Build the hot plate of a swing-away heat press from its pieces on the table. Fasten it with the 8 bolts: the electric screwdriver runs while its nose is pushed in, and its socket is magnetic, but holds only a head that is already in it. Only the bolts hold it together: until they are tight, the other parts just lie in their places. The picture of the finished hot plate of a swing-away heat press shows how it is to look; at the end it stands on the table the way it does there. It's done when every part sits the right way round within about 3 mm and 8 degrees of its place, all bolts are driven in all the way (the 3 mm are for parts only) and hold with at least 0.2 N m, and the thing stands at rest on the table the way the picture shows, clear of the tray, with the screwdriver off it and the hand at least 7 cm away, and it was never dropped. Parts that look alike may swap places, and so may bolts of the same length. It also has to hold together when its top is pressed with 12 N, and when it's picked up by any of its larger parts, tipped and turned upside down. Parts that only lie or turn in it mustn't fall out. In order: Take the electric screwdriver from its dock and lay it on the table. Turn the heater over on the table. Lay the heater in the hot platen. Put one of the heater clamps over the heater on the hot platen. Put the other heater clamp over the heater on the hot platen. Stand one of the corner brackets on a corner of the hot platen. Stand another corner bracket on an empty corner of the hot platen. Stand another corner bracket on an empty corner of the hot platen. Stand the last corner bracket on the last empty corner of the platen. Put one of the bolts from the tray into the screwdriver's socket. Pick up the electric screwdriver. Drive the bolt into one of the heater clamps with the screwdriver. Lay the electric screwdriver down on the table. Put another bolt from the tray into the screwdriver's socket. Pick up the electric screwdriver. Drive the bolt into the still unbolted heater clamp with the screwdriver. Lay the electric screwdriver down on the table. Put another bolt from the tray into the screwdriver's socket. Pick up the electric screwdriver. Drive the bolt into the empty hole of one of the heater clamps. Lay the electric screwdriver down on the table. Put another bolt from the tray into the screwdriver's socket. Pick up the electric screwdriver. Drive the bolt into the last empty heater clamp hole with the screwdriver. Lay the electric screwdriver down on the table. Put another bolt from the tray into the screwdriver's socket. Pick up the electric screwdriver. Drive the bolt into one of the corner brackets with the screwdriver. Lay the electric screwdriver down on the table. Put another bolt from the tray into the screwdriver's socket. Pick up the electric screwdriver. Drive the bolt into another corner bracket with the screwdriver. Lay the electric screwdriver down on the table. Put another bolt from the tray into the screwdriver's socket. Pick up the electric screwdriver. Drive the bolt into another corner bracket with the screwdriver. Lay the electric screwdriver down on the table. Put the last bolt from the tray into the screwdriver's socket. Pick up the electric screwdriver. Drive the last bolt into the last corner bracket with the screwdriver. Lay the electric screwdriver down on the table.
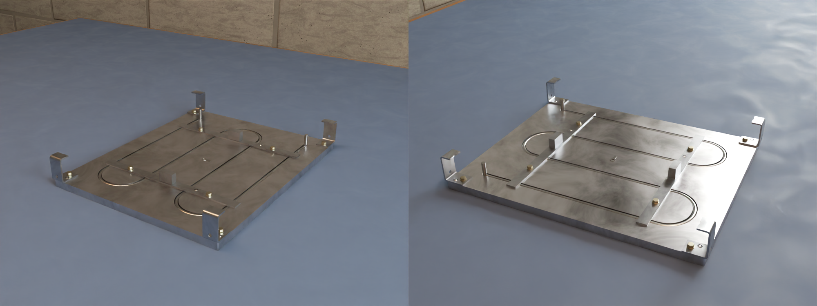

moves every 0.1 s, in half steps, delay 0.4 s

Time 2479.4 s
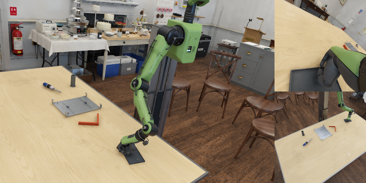C524 R518724532496600501403496523003t517534606i518560608m506543574r490540566e527640587

hold
Rt500505500i500495500
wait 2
Ri500495500
hold
Rt500501500i500496500
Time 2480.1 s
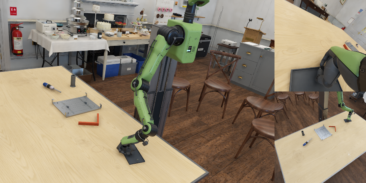C524 R518725531496600501403496523002t517535606i518559608m506543574r490540566e527640586

Rt500499500i500499500
Rt501502499i501498499m500500498r500500498
Rm500500497r500500497
Ri500497499m500500497r500500497
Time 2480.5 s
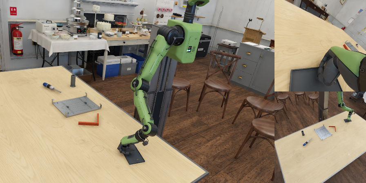C524 R518725531496600501403496523000t517539606i519553608m506543574r490540566e527640586

Rm500500497r500500497
Rm500500497r500500497
Rm500500497
Rm500500497r500501498
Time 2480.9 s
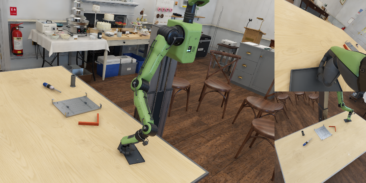C524 R518725531496600501403496523000t518538606i520553608m507543573r490540564e527640586

hold
Rm500501498r500501499
hold
hold
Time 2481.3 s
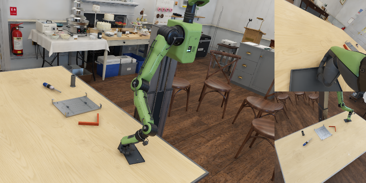C524 R518725531496600501403496523000t518538606i519552608m507543568r490540560e527640586

Rr500501499
R500500500
R504500501
R508500503500502500500t500503499i501497498
R513500506500504500500
R515500509500504500500
R515500509500504500500
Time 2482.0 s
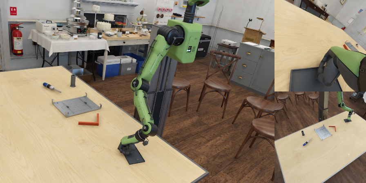C524 R518725532496600501403496523000t518538606i519552608m507544566r490542559e527640586

R513498508502504500500
R515498507502506500500
R515500507
R511500506500504500500
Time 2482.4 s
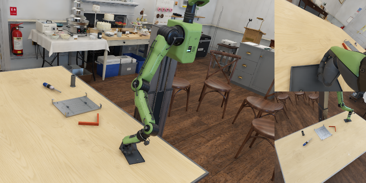C524 R521725533497600501403496525000t518539606i520552608m507544566r490542559e528640587

R506500503
hold
hold
hold
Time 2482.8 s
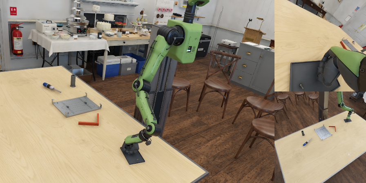C524 R524724534497600502404496528000t518539606i520552608m507544566r490542559e529641587

hold
Rt500502499i500498499
Rt500501500i500499500
Rt500499500i500501500
Rt500497500i500503500
Rt500494501i499508500m500499503r500499503
Rt500496500m500499505r500499505
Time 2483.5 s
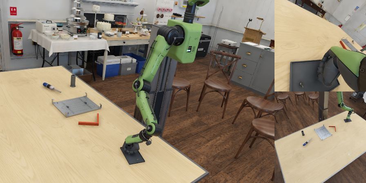C524 R524724534497600502404496529000t518539606i520552608m507544566r490542559e530641587

Rm500500506r500499505
Rm500500505r500499504
hold
hold
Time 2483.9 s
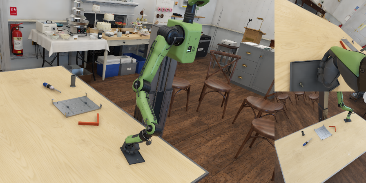C524 R524724534497600502404496529000t518536606i519555608m507544567r490542559e530641587

Rr500500501
hold
hold
hold
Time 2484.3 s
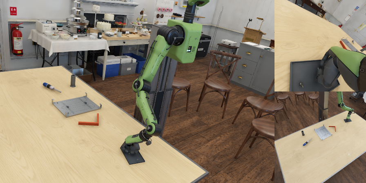C524 R524724534497600502404496529003t518534606i518560608m507543574r490540566e530641587

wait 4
R500494500
R502486502500500502500
R501476508
R502470514499498504500
R504468521
R507470528500500502500
R508476526500500502500
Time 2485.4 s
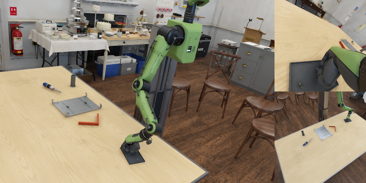C524 R524723535496600502404495529003t518534606i518560608m507543574r490540566e529641588

R504482521
R502490513
R501496506500500500500
hold
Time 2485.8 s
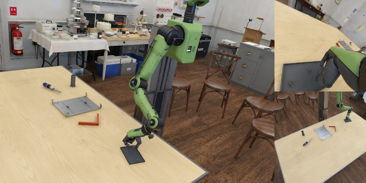C524 R525716539494600501404493528003t518534606i518560608m507543574r490540566e525641593

hold
hold
hold
hold
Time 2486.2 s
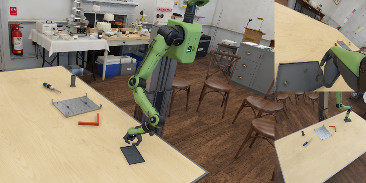C524 R525714542493600501404493528003t518534606i518560608m507543574r490540566e523641595

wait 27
R500490500500500502500
R502470502499500504500
R498458498497494504500
R494466487494480497500
R490476478491470494500
R488482474491466492500
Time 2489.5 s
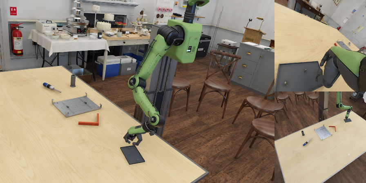C524 R525713542492600501404492528003t518534606i518560608m507543574r490540566e522641595

R490482474491464492500
R494480475491464492500
R496478477493464495500
R496478477492464497500
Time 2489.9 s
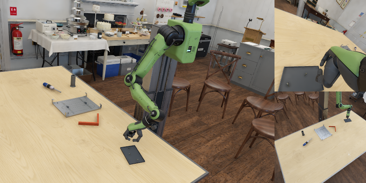C524 R524706538495600495401495514003t518534606i518560608m507543574r490540566e516638597

R496478479492462497500
R497478479494462497500
R499478480496462499500
R499476480496464501500
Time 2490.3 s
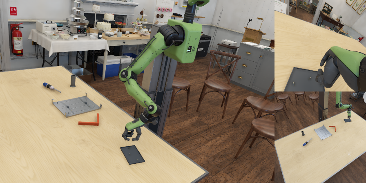C524 R523702533500599489401499487003t518534606i518560608m507543574r490540566e507633599

R501474480496464501500
R503476482496462501500
R505476485498462502500
R507476485497464504500
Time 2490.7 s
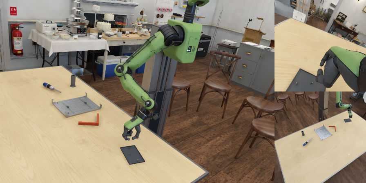C524 R522698529505599486408499461003t518534606i518560608m507543574r490540566e499626599

R507476485497464504500
R507476485499462506500
R509478485499462506500
R508478487499464506500
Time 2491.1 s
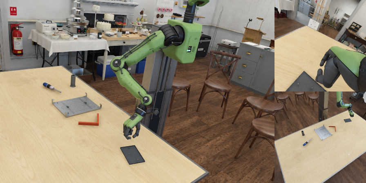C524 R523692525507599485422496438003t518534606i518560608m507543574r490540566e492618597

R510478488501464506500
R512480488501464508500
R514480490501464508500
R514480490503464509500
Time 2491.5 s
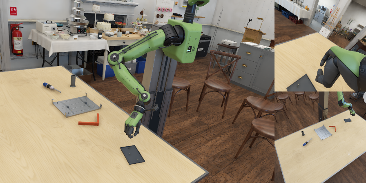C524 R524688522507599487441493419003t518534606i518560608m507543574r490540566e486608593

R512484492501470508500
R507492495501484504500
hold
hold
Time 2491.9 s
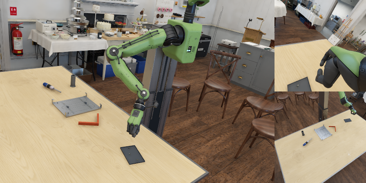C524 R526683520504599489465491407003t518534606i518560608m507543574r490540566e483599586

hold
hold
B499500500
B490500500
B475500500
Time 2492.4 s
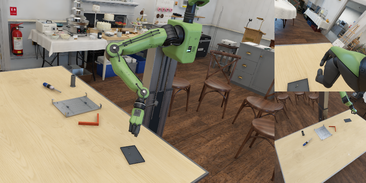C524 R527682519503599490475491404003t518534606i518560608m507543574r490540566e483594582

R499498504 B461500504
R501496506498498500500 B456499507
R506496503 B462499506
B476499505
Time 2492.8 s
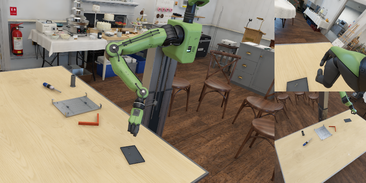C524 R525682520502600491474491404003t518534606i518560608m507543574r490540566e481594584

R508502491
R504504490502500500500
R496504497502502500500
R489500504
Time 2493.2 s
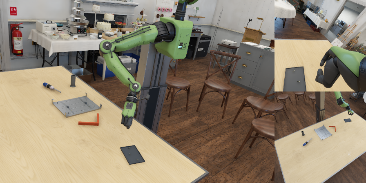C524 R516681535503599489475490404003t518534606i518560608m507543574r490540566e472595598

R488496508500502500500
R493498505
hold
R505502497
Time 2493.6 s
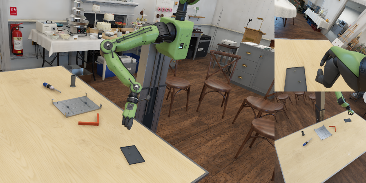C524 R517682534502599490475491404003t518534606i518560608m507543574r490540566e472594598

R504500499
hold
B500500500
R500502500
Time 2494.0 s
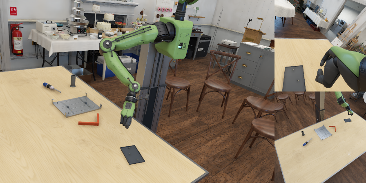C524 R515682535502599490474491404003t518534606i518560608m507543574r490540566e471593598

R500510498e500508500
R500522500e500520498
R500536500e500534498
R500548500e500548498
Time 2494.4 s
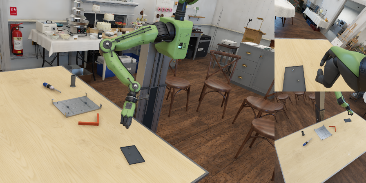C524 R516682535502599490474491404003t518534606i518560608m507543574r490540566e471593598

R500558500e500558498
R502566500e499564496
R502568500e500566490
R502568500e499562484
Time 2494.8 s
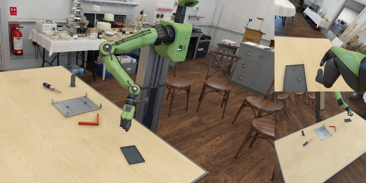C524 R515688535502599490474491404003t518534606i518560608m507543574r490540566e471598599

R502564500e496556475
R504556499e495546469
R504544499e494532464
R504530501e492518462
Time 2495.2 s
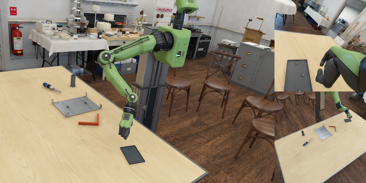C524 R515701535503600491475492404003t518534606i518560608m507543574r490540566e472612602

R502516500e494504466
hold
hold
hold
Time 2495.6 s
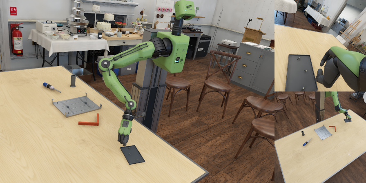C524 R515711535504600491475492404003t518534606i518560608m507543574r490540566e472623603

hold
hold
hold
hold
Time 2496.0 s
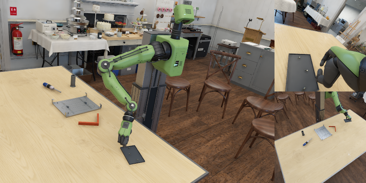C524 R516712535502599490474491404003t518534606i518560608m507543574r490540566e471623598

hold
hold
hold
hold
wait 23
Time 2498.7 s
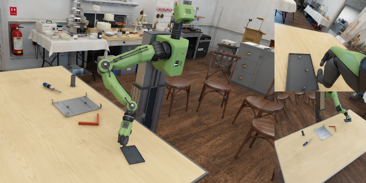C524 R516712535502599490474491404003t518534606i518560608m507543574r490540566e471624598

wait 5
R499506496500502502500
R499516492497504504500
R506526491499508504500
R511532494501508504500
R519532497503506505500
R520528499506504503500
R518520501
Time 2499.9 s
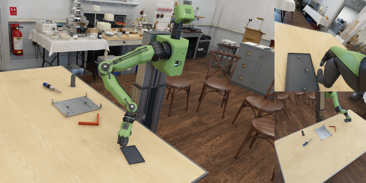C524 R515714534501599490473490404003t518534606i518560608m507543574r490540566e472628601

R514514502504502501500
R512510500
R510508500
R506504499
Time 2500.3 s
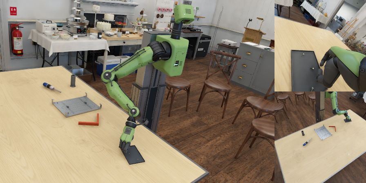C524 R519721533498600492469492405003t518534606i518560608m507543574r490540566e479644608

hold
R502500502500500500500
hold
hold
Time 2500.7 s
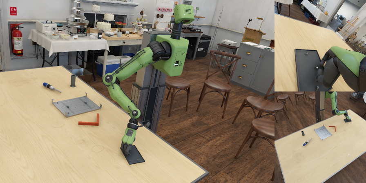C524 R521723533498600494468494405003t518534606i518560608m507543574r490540566e482649610

R500500500
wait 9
R500500500500502500500
R503502496500512500500
R505504493502520498500
R509506493502520498500
R509508495502516498500
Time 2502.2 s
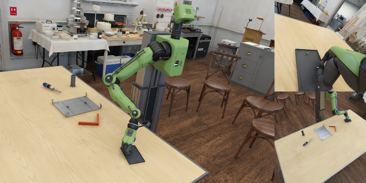C524 R521723534498600494468494405003t518534606i518560608m507543574r490540566e483649610

R507508495502508498500
R505506497
R502504498500498500500
hold
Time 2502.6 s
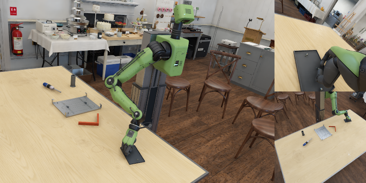C524 R522724533498600496458495409003t518534606i518560608m507543574r490540566e486653610

hold
hold
hold
hold
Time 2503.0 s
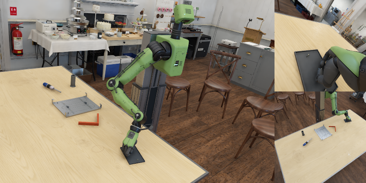C524 R523725532499600497455496411003t518534606i518560608m507543574r490540566e489656610

R500502500
R500504502
R500504502
R500502502500498500500
R500502500
R500502500500500500500
Rt500499501i499500501
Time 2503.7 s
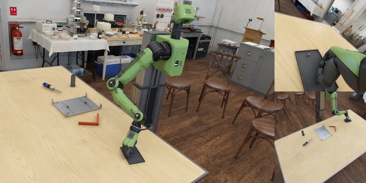C524 R523726532499600497456497410003t518534606i519560608m507543574r490540566e489656610

hold
Rt500504501i500496501
Ri500495500
Ri501495500
Rt500502500i501495500
R498502500i501495500
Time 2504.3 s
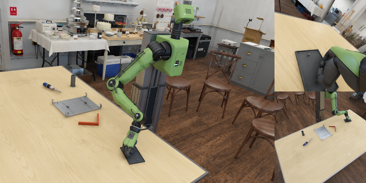C524 R524726532499600497456497410003t517534606i518560608m507543574r490540566e489656610

Rt500501500i500497500
Rt500498500i499500500
Rt500501499i500499499r500500499
Rt501503498i501497498m500500497r500500497
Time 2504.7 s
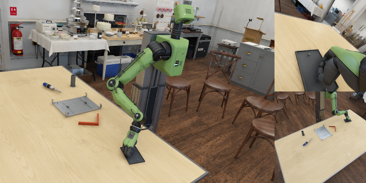C524 R524726532499600497456497410000t518539606i519553608m507543574r490540566e489656610

hold
Rm500500497r500500497
R500500500t500503499m500500497r500500497
R502496500m500500497
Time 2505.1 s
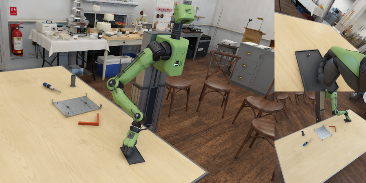C524 R523726532499600497456497410000t518538606i519552607m507543574r490540565e489656610

R502490500m500500497r500500497
R502486500498500502500m500500497
R500484500m500500497r500501498
R502486500m500501498
